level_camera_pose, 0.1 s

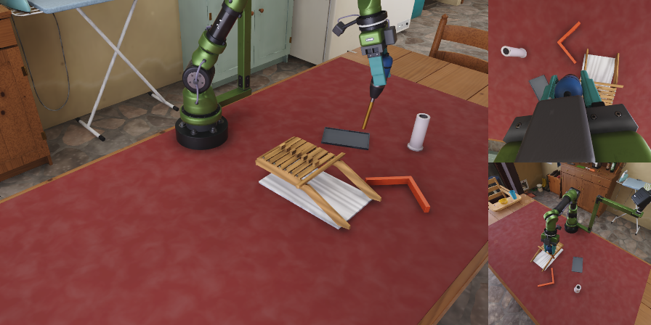R 341 456 1009, 30 94 -17, -44 -2 -90, 40. Camera 771, 0 58 82, 100 -1 0
R585614502530594483456498410040

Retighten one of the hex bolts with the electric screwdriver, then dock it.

R595613511535592484463498407000
